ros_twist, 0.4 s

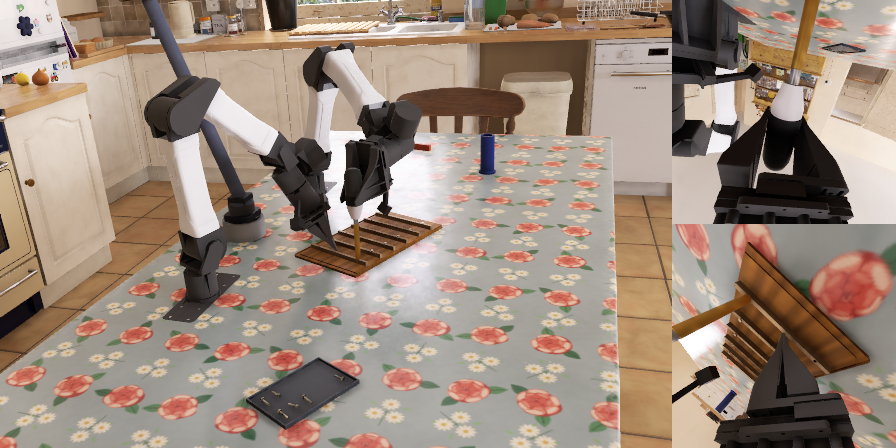R 262 -85 792, 45 19 -87, -80 -36 -49, 0. L 322 -119 913, -36 -92 -17, 93 -37 0, 36. Camera 767 -1321 1389, -34 86 -38, 94 34 -7

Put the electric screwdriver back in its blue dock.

right_twist: {linear: {x: 0.000, y: 0.000, z: 0.000}, angular: {x: 0.00, y: 0.00, z: 0.00}}
right_gripper: {position: 0.000}
left_twist: {linear: {x: 0.003, y: -0.003, z: 0.021}, angular: {x: -0.01, y: -0.02, z: 0.00}}
left_gripper: {position: 0.034}
